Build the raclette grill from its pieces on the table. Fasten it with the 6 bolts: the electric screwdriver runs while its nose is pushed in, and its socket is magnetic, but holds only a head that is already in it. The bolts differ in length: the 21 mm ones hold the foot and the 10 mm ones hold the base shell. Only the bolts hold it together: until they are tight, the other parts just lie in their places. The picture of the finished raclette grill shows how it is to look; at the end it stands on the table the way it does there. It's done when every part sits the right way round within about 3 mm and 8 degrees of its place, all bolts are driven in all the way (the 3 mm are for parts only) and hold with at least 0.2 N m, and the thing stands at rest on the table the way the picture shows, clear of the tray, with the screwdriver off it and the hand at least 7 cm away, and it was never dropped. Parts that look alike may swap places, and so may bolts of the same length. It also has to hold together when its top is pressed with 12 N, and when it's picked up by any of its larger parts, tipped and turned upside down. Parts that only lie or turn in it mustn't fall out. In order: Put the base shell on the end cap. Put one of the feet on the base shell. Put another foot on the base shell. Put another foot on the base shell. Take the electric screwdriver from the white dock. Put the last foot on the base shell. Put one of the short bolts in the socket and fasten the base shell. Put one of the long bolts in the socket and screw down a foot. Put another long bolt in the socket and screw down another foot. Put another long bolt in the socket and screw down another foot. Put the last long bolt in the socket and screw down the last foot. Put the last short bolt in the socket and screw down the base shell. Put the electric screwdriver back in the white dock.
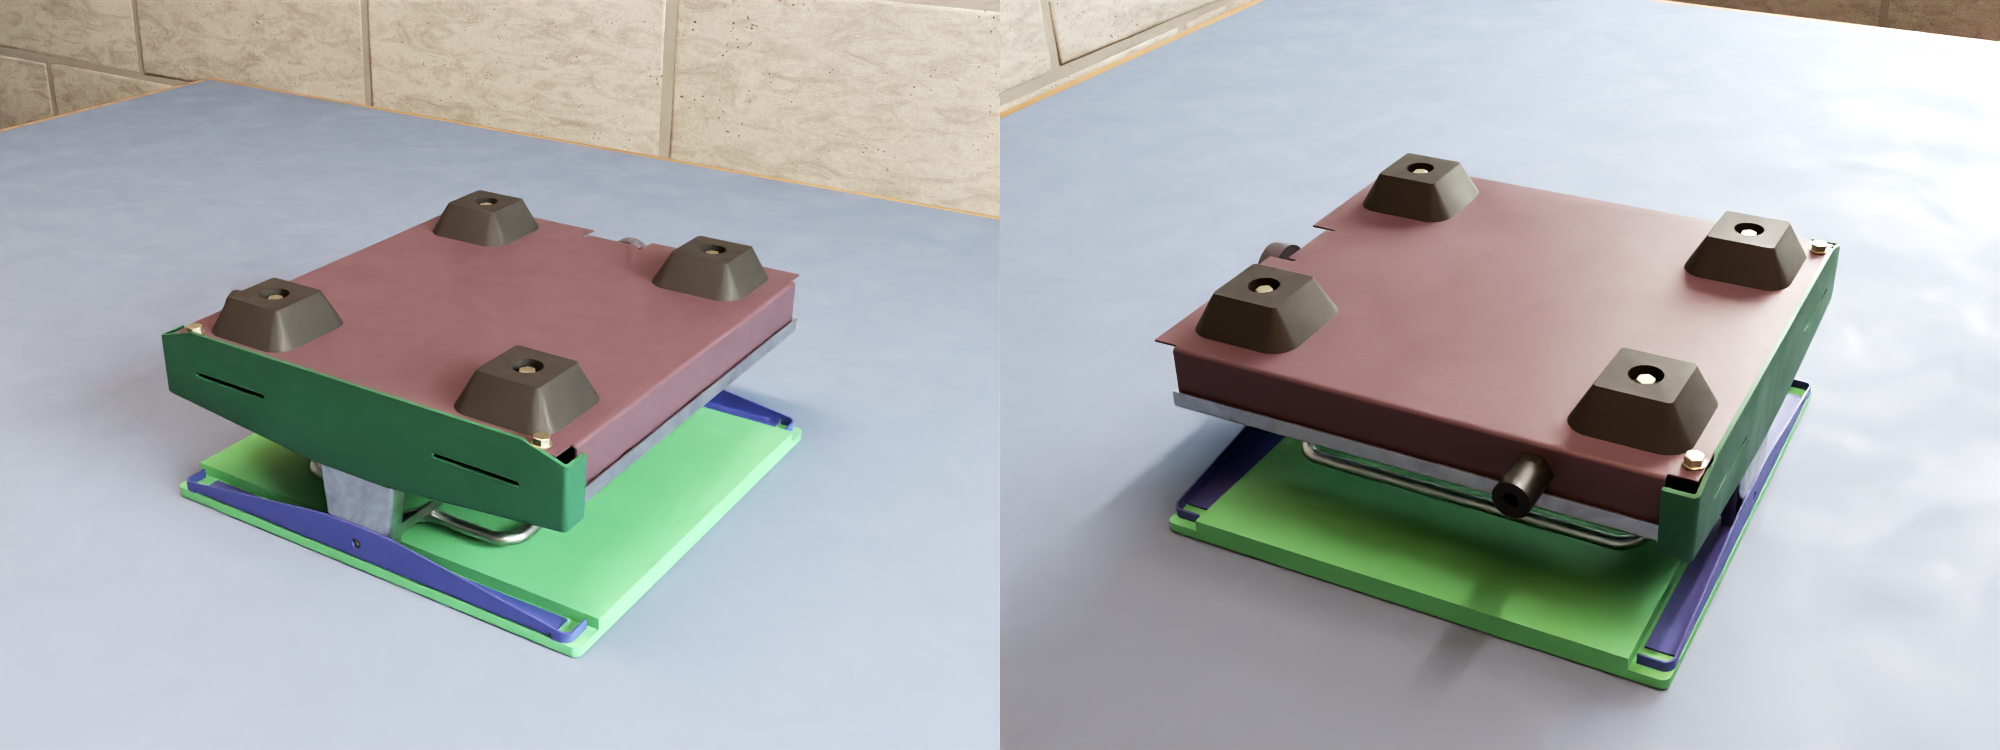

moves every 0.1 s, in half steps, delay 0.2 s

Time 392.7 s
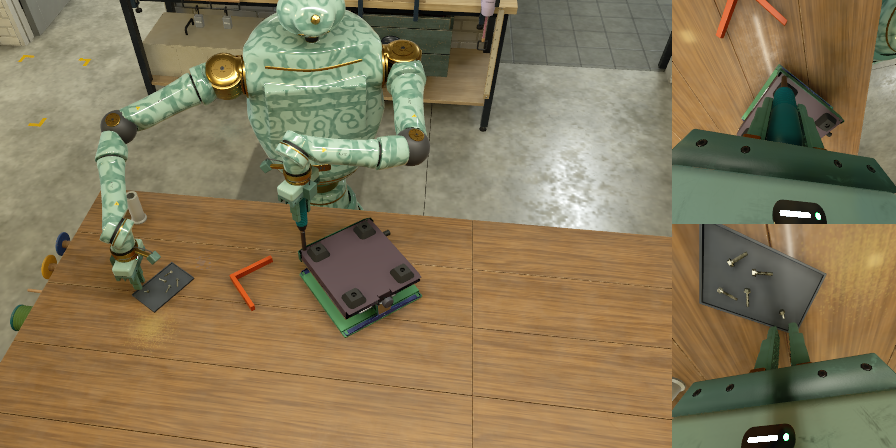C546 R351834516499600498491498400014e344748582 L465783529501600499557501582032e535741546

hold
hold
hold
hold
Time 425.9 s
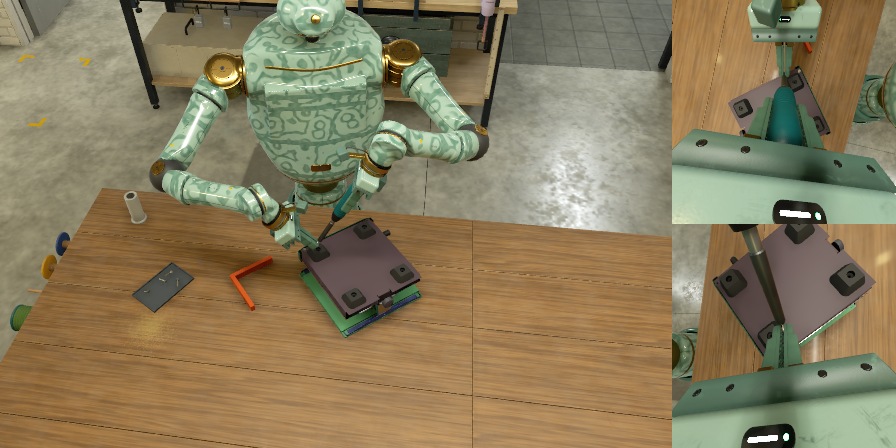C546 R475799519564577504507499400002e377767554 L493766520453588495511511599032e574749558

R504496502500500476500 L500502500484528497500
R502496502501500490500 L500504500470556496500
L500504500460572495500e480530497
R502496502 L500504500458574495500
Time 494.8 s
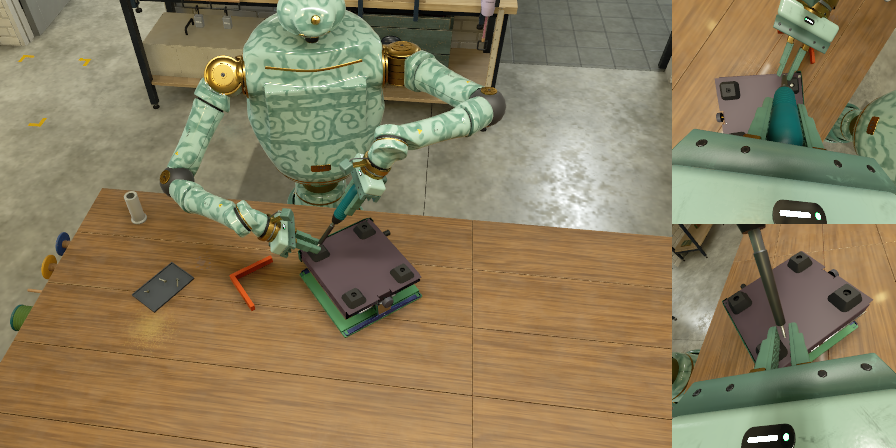C546 R477799518581558505507499400014e379781564 L494767519454589496477492597031e580724561

R430488497500502506500 L517490509498502498500e513488511
R418498502505504510495 L525490518495508492500
R408514507507506519500 L529492540489528481500
R398528508510510527500 L529498560484546467500
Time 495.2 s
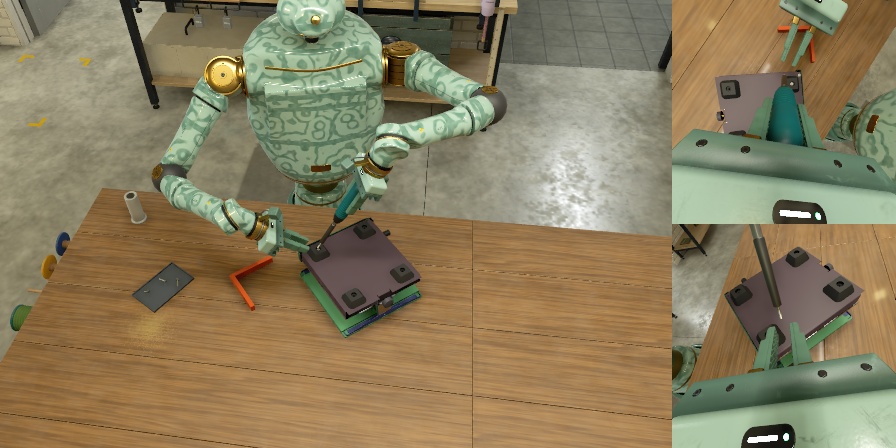C546 R467797517580560504506499400017e372778566 L495766520454589496477493597031e582723562

R392534508510512529500 L527500568483556461500
R392536508510512529500 L527500570487558461500
R396538510510512529500 L529500570491558463500
R398538510510514529500e464472531 L529502566495556464500
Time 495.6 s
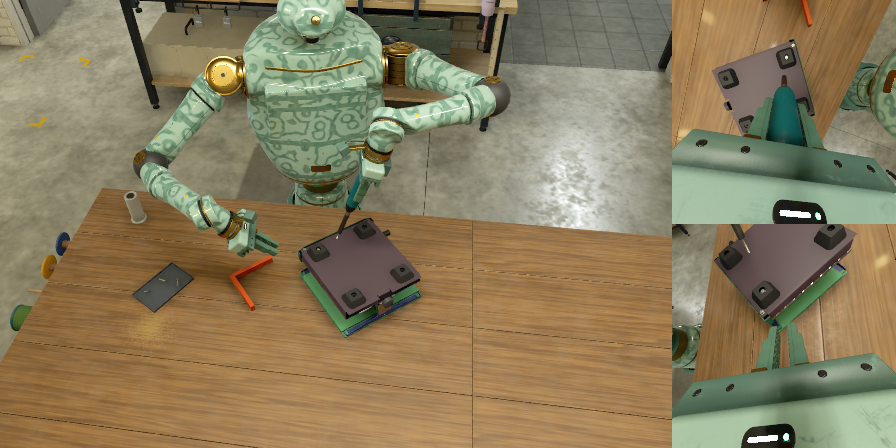C546 R446802518569572503498506400012e360771571 L502766531473596497505505600031e582717564

R395536512508514531500 L524514554498544472500
R395534514506514532500 L513524537501528482500
R395536512506516530500 L505526520501514490500
R394536510506516530500 L500520506
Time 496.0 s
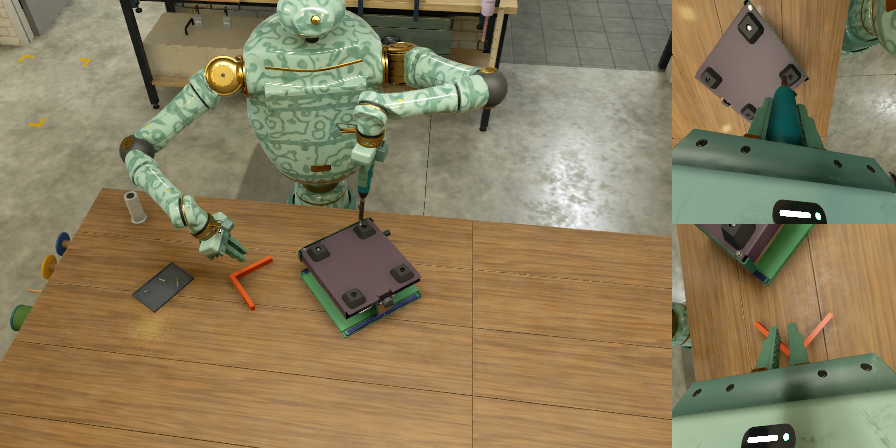C546 R424811520553585503487511402012e352764578 L507767544496600498543504590031e580712563

R392530508504516530500
R390526508504516530500
R390528510502516530500
R391528512502516530500
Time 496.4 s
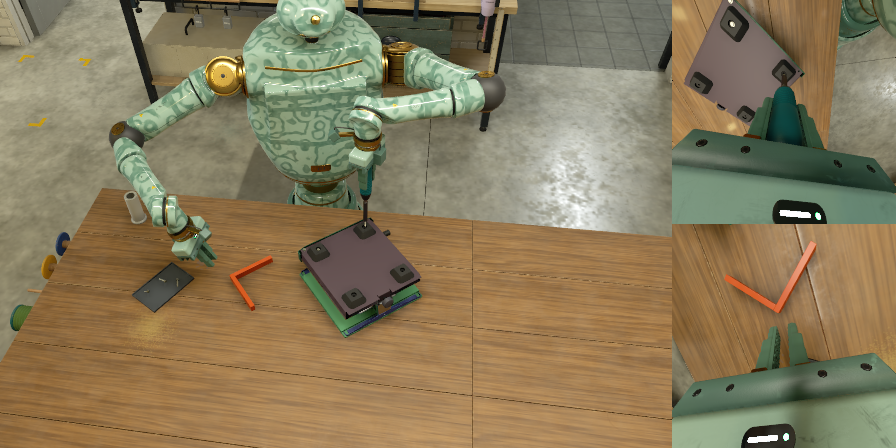C546 R401818522534594501473511404012e346757584 L508772546501600499548501587031e579713562

R393530512500518530500
R399532512500516528500
R411536511500514524500
R430538507499512520500
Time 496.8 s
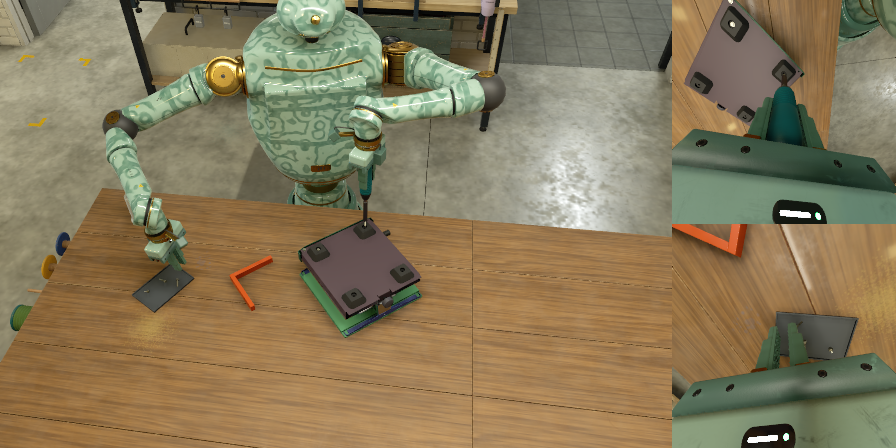C546 R378825524513599499459505409012e342752589 L508772546500600499548501588031e579713562

R462534505
R488524503
hold
R502502502
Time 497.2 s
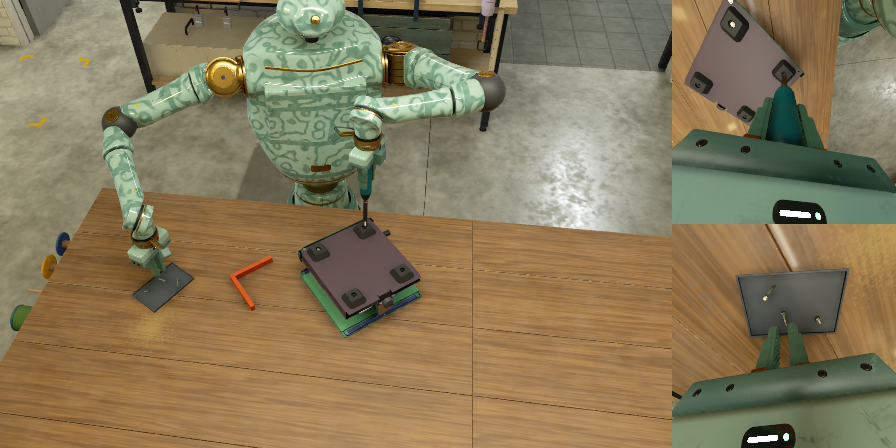C546 R363833525500600499452499413012e342752591 L508772546500600498548501588031e579713562

hold
hold
hold
hold
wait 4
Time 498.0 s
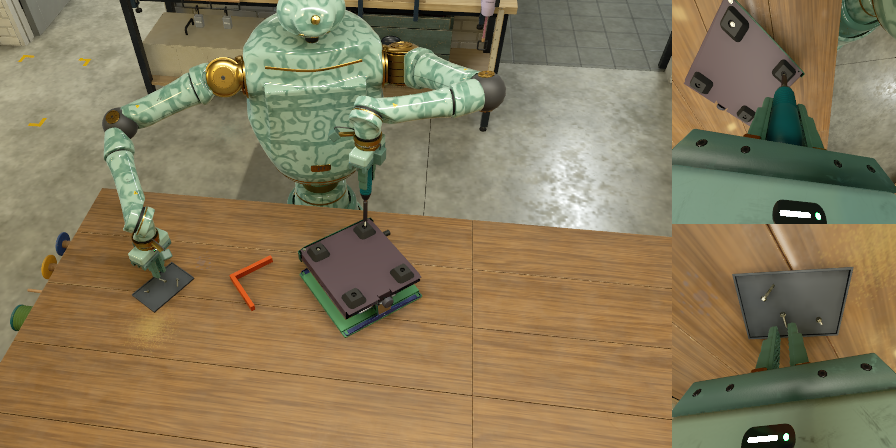C546 R363834525499600499452499412012e342752591 L508772546500600499548501588031e579713562

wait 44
L500498502
L498502502
L496508502
L498510502
L500510502
L500506502
L500502502
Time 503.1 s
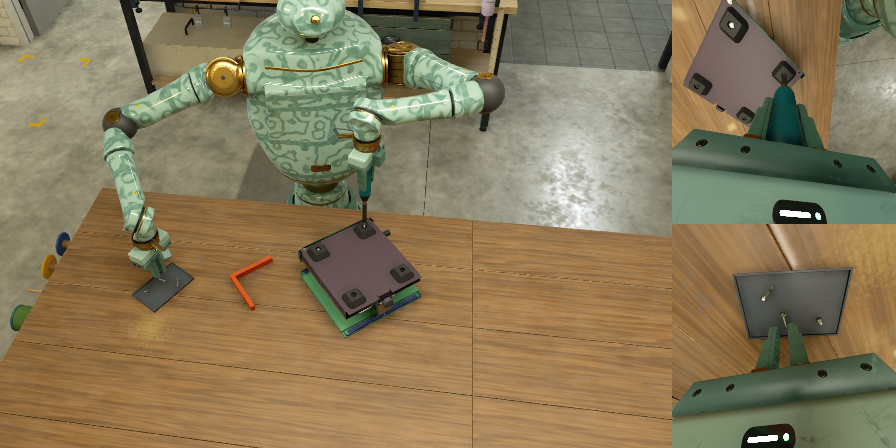C546 R363834525499600499452499412012e342752591 L507774546500600498548501588031e578714562

hold
hold
L500502500
hold
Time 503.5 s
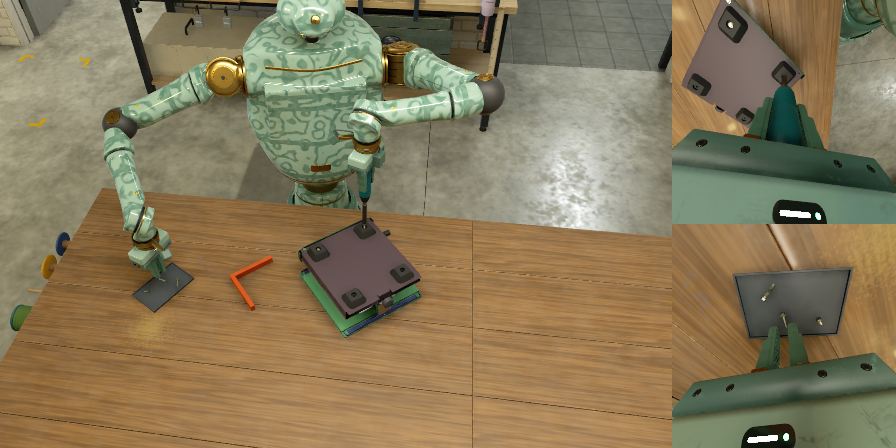C546 R363834525499600499452499412012e342752591 L507775546500600498548501588031e578715561

hold
hold
hold
hold
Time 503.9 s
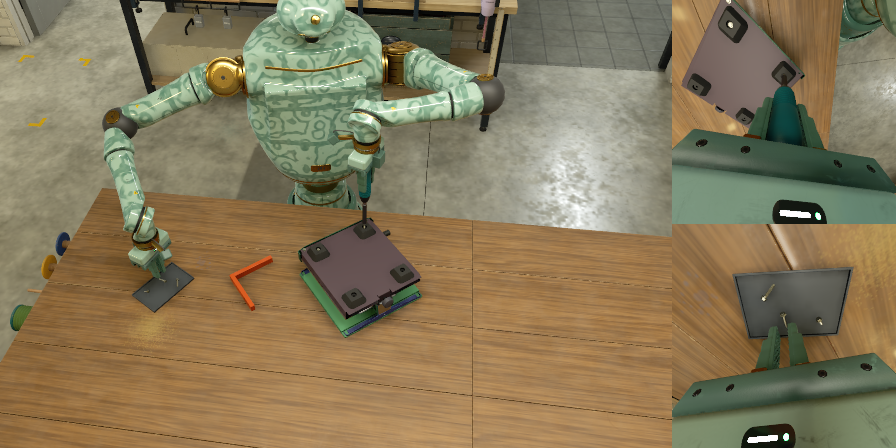C546 R363834525499600499452499412012e342752591 L507775546501600499548501588031e578715561

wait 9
L500498502
L500494502
L500494500
hold
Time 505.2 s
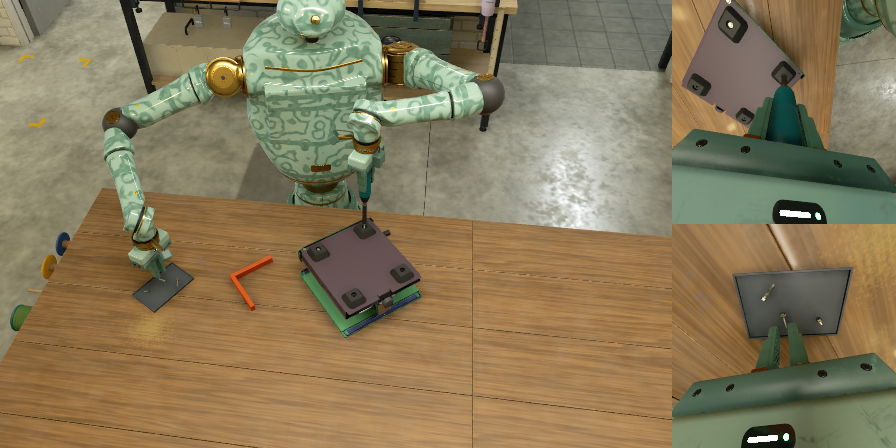C546 R363834525499600499452499412012e342752591 L507774546500600498548501588031e578715561

L502498500
L500502500
L500502500
L500502500
